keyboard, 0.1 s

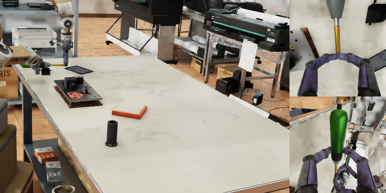R -516 604 2132, -3 41 91, -12 -91 40, 21, tips 0 -21 145, 0 17 145. L -381 613 2175, -1 100 1, -27 -1 96, 0, tips 0 8 129, 0 -6 130. Base. Camera 1457, 3 33 94, 100 -8 0

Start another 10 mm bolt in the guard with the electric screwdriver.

R> k4 l1 x15
